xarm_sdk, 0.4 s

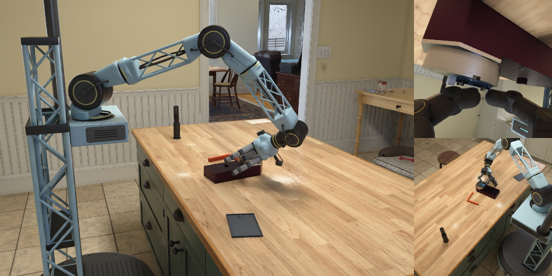R 669 -82 850, -40 77 -50, -81 -55 -19, 5, tips 0 -16 158, 30 124 157, 0 13 160, -30 124 157. Camera -14 -1526 1362, 32 91 -26, 94 -33 0
arm.set_servo_cartesian([669.5, -81.8, 850.4, -159.2, 58.0, -38.2])
arm.set_gripper_position(30)
arm.move_thumb(0.0, -15.5, 158.0)
arm.move_index(30.3, 124.4, 157.2)
arm.move_middle(0.0, 13.2, 160.0)
arm.move_ring(-30.3, 124.1, 157.2)

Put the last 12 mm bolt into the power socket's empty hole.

arm.set_servo_cartesian([669.4, -80.9, 868.1, -159.2, 58.0, -38.2])
arm.set_gripper_position(34)
arm.move_thumb(0.0, -15.5, 157.6)
arm.move_index(30.3, 124.7, 156.9)
arm.move_middle(0.0, 13.9, 160.3)
arm.move_ring(-30.3, 124.3, 156.9)
